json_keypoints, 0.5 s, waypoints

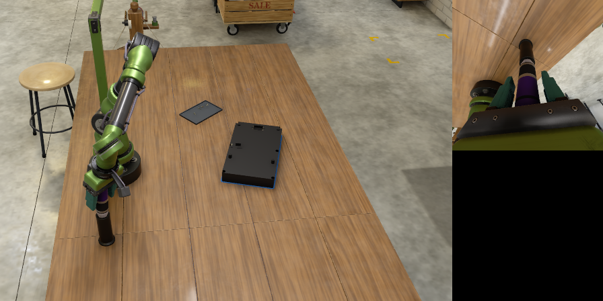R -19 -308 924, -20 21 -96, -70 -71 0, 56. Camera 143 -1389 1902, 13 78 -61, 99 -14 3
{"arm": {"points": [5.2, -332.3, 1038.7, 7.5, -280.6, 923.9, -46.2, -334.8, 923.7]}}

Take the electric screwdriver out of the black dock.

{"arm": {"points": [5.3, -332.1, 1038.3, -6.5, -294.5, 923.5, -32.0, -320.3, 923.5]}}
